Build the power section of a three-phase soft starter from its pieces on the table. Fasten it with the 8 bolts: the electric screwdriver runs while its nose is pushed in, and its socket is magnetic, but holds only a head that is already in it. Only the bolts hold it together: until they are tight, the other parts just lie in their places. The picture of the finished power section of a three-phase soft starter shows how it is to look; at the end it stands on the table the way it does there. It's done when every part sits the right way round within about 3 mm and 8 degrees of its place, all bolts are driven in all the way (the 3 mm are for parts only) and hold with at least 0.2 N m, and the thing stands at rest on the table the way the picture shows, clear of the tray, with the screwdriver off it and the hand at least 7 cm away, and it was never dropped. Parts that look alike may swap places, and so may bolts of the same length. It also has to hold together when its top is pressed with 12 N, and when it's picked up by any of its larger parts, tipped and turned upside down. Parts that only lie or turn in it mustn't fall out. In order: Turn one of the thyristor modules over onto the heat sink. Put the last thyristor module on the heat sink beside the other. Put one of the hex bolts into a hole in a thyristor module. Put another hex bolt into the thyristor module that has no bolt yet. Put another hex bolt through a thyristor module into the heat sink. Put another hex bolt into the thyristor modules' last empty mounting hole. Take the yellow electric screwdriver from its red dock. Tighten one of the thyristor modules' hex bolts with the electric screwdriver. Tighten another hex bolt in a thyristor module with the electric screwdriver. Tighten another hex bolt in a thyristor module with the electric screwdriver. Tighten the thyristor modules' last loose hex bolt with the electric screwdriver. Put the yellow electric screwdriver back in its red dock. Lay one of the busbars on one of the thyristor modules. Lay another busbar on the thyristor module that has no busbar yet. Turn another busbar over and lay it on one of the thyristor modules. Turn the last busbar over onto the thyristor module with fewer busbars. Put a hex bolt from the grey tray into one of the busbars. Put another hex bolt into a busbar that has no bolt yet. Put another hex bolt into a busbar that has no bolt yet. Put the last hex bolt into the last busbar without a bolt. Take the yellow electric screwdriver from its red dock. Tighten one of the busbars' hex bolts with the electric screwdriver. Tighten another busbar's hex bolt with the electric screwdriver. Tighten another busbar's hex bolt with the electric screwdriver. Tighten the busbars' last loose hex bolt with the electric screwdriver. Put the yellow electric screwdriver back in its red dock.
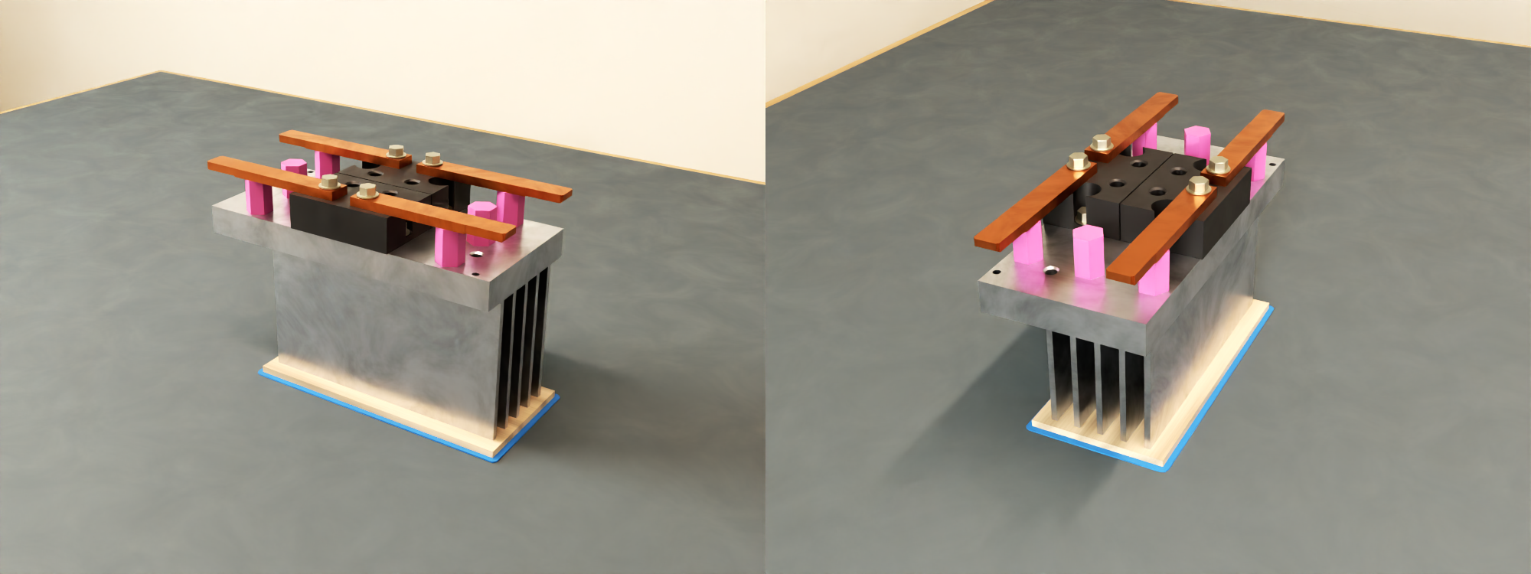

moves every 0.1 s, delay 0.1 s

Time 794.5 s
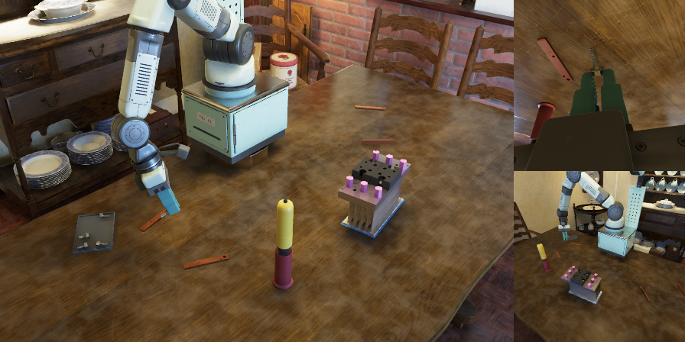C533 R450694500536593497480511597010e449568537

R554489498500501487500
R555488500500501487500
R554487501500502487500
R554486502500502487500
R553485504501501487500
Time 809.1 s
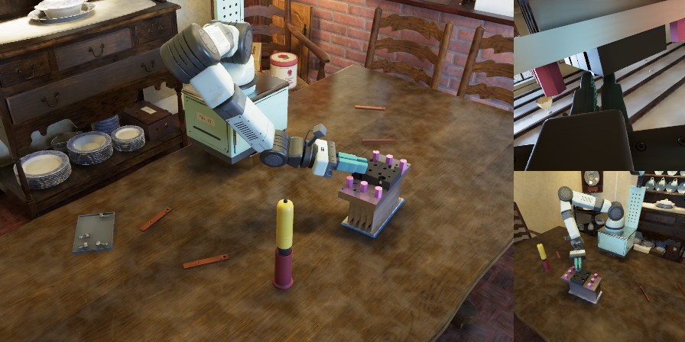C533 R567678524598519494507495600010e462601516

R498500500
R497500499
R498500498
R499501498
R501501498
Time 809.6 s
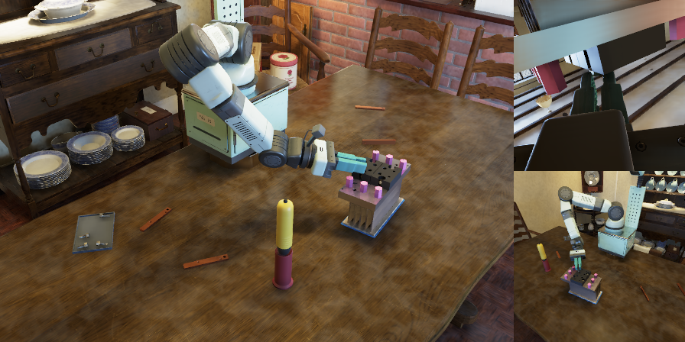C533 R566678524598519494507494600010e462601516

R502501499
R502501500
R501501502
R500500502
hold
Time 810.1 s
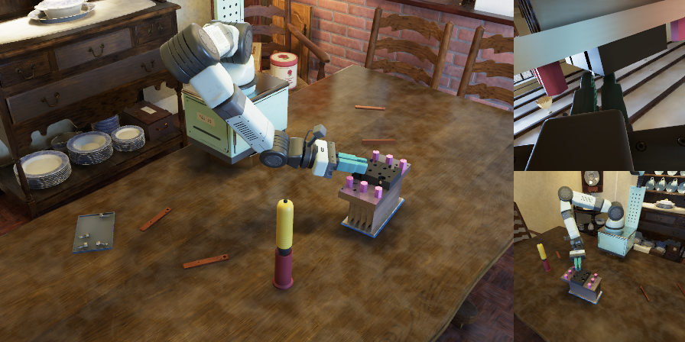C533 R567678523598519494507494600010e462601516

hold
hold
hold
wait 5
R500501500
hold
